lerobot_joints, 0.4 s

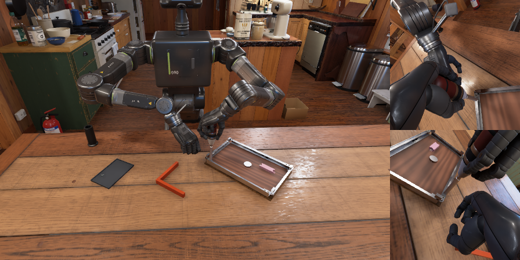R joints 82 29 -97 109 51 -52 50, 438 22 60, -6 6 -100, 73 69 0, 5, tips 18 33 106, 18 61 107, 6 43 74, -10 40 66, -21 39 60. L joints 67 30 -50 88 96 -96 -58, 463 107 155, 0 3 -100, 35 94 3, 27, tips 15 -26 124, 24 -67 125, 6 -68 125, -10 -43 56, -22 -42 51. Torso joints 253. Base. Camera 1194 1 658, -84 5 -54, 5 100 0
{"right_j1.pos": 81.7, "right_j2.pos": 29.1, "right_j3.pos": -96.7, "right_j4.pos": 109.1, "right_j5.pos": 51.2, "right_j6.pos": -51.5, "right_j7.pos": 49.8, "right_grip.pos": 5, "right_thumb_x.pos": 17.6, "right_thumb_y.pos": 32.6, "right_thumb_z.pos": 106.4, "right_index_x.pos": 18.3, "right_index_y.pos": 61.2, "right_index_z.pos": 107.4, "right_middle_x.pos": 6.1, "right_middle_y.pos": 43.5, "right_middle_z.pos": 74.3, "right_ring_x.pos": -10.1, "right_ring_y.pos": 39.9, "right_ring_z.pos": 65.8, "right_little_x.pos": -20.9, "right_little_y.pos": 39.3, "right_little_z.pos": 59.7, "left_j1.pos": 66.7, "left_j2.pos": 30.4, "left_j3.pos": -49.6, "left_j4.pos": 88.2, "left_j5.pos": 95.7, "left_j6.pos": -96.1, "left_j7.pos": -58.3, "left_grip.pos": 28, "left_thumb_x.pos": 15.5, "left_thumb_y.pos": -25.9, "left_thumb_z.pos": 124.0, "left_index_x.pos": 24.1, "left_index_y.pos": -66.7, "left_index_z.pos": 125.3, "left_middle_x.pos": 5.9, "left_middle_y.pos": -68.4, "left_middle_z.pos": 124.6, "left_ring_x.pos": -9.8, "left_ring_y.pos": -43.0, "left_ring_z.pos": 55.8, "left_little_x.pos": -22.0, "left_little_y.pos": -41.6, "left_little_z.pos": 50.8, "t1.pos": 252.5, "forward.pos": 0.0, "left.pos": 0.0, "turn_left.pos": 0.0}

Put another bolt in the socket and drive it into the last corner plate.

{"right_j1.pos": 82.1, "right_j2.pos": 29.2, "right_j3.pos": -96.6, "right_j4.pos": 109.4, "right_j5.pos": 51.5, "right_j6.pos": -51.8, "right_j7.pos": 49.8, "right_grip.pos": 5, "right_thumb_x.pos": 17.6, "right_thumb_y.pos": 32.4, "right_thumb_z.pos": 106.4, "right_index_x.pos": 18.3, "right_index_y.pos": 60.5, "right_index_z.pos": 107.5, "right_middle_x.pos": 6.1, "right_middle_y.pos": 43.5, "right_middle_z.pos": 74.0, "right_ring_x.pos": -10.2, "right_ring_y.pos": 39.8, "right_ring_z.pos": 65.7, "right_little_x.pos": -20.6, "right_little_y.pos": 39.2, "right_little_z.pos": 59.7, "left_j1.pos": 65.4, "left_j2.pos": 29.1, "left_j3.pos": -46.6, "left_j4.pos": 88.3, "left_j5.pos": 94.0, "left_j6.pos": -98.4, "left_j7.pos": -57.9, "left_grip.pos": 12, "left_thumb_x.pos": 19.2, "left_thumb_y.pos": -55.9, "left_thumb_z.pos": 113.0, "left_index_x.pos": 21.0, "left_index_y.pos": -50.1, "left_index_z.pos": 119.5, "left_middle_x.pos": 5.6, "left_middle_y.pos": -55.5, "left_middle_z.pos": 119.5, "left_ring_x.pos": -9.9, "left_ring_y.pos": -43.2, "left_ring_z.pos": 56.3, "left_little_x.pos": -21.6, "left_little_y.pos": -41.5, "left_little_z.pos": 51.3, "t1.pos": 249.8, "forward.pos": -0.1, "left.pos": 0.0, "turn_left.pos": 0.0}
